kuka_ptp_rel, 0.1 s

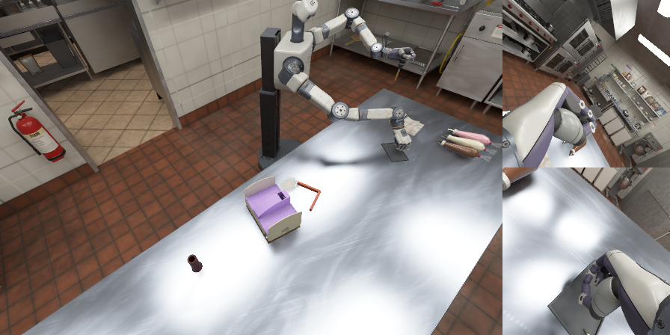R joints 60 12 -52 44 13 -75 73, 753 -232 14, 0 0 -100, 71 -70 1, 0, tips 18 39 106, 19 52 108, 6 44 70, -9 40 63, -21 40 57. L joints 109 48 -121 105 -18 -41 -150, 705 149 378, 61 -80 1, -79 -61 -4, 0, tips 18 -32 123, 21 -40 122, 5 -34 118, -10 -39 74, -22 -37 73. Torso joints 650. Base. Camera 375 -1476 1075, -28 60 -75, 93 36 -7

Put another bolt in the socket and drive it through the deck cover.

R: PTP_REL {A1 0.26, A2 0.28, A3 -0.17, A4 0.65, A5 0.35, A6 -0.60, A7 -0.03}
